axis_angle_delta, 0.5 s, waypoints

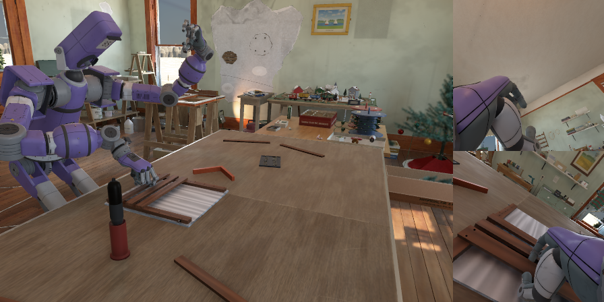R 585 -150 776, 16 6 -98, 99 -3 16, 11, tips 18 28 107, 18 64 108, 6 45 63, -10 43 55. L 559 157 1298, 8 -96 -27, -17 26 -95, 23, tips 16 -20 106, 17 -73 108, 6 -44 74, -10 -40 66. Base. Camera 1259 -990 1237, -38 88 -29, 91 41 2

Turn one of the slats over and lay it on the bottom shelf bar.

right position: 0.0 0.1 -0.1; rotation: 0.04 -0.10 0.99 0.3; gripper: 0.0; thumb: -0.1 0.4 -0.2; index: 0.0 -0.7 -0.3; middle: 0.0 -0.1 0.1; ring: 0.0 0.0 0.0
left rotation: 0.60 0.34 0.73 0.1; gripper: 2.2; thumb: 0.0 0.0 0.0; index: 0.0 0.0 0.0; middle: 0.0 0.0 0.0; ring: 0.0 0.0 0.0
base: 0.0 0.0 0.0
